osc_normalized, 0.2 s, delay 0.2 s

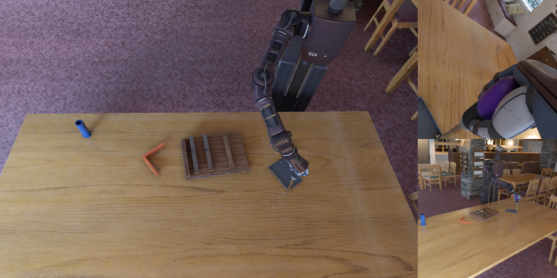R 623 -22 167, 7 10 -99, 35 93 12, 23, tips 12 20 104, 19 54 104, 5 56 104, -9 36 47, -18 35 42. Base. Camera 1162 -314 1180, -52 -9 -85, -21 98 2

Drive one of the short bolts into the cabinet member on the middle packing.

[-0.065, -0.023, -0.014, -0.027, -0.120, 0.182, 0.81, 0.000, 0.000, 0.000, 0.000, 0.000, 0.000, 0.000, 0.000, 0.000, 0.000, 0.000, 0.000, 0.000, 0.000, 0.000, 0.000, 0.000, 0.000]
